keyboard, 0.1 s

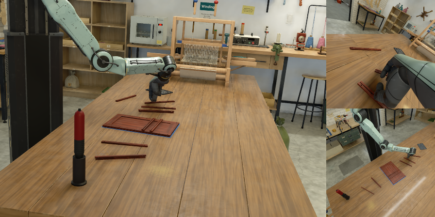R -25 538 2001, -12 99 -3, -21 1 98, 8, tips 22 37 129, 24 75 130, 8 52 89, -13 49 79. Base. Camera 566, 2 28 96, 100 -7 0

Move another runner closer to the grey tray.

> a17 r2 w14 q5
